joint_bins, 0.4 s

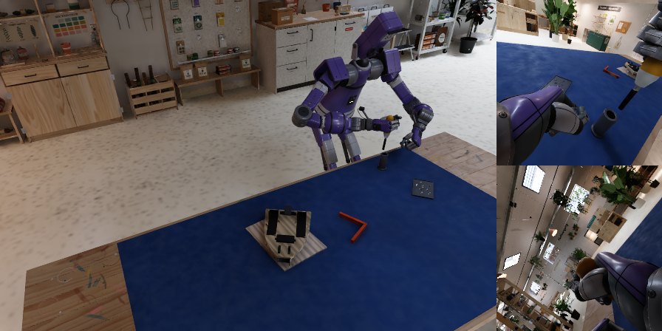R joints 71 62 -76 130 116 31 30, 466 -41 285, 21 97 11, 97 -22 8, 0, tips 35 62 104, 20 35 72, 5 35 71, -9 30 66. L joints 52 32 -34 108 65 -63 38, 462 6 101, -33 -65 -69, -93 32 15, 0, tips 35 -65 102, 21 -42 64, 5 -40 64, -10 -38 58. Torso joints 410. Base. Camera 1635 -1396 1104, -77 33 -54, 42 91 -5

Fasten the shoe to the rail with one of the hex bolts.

134 131 130 130 137 123 126 0 128 128 128 128 128 128 128 128 128 128 129 130 140 126 123 128 122 114 138 0 128 128 128 128 128 128 128 128 128 128 128 128 128 128 128 128
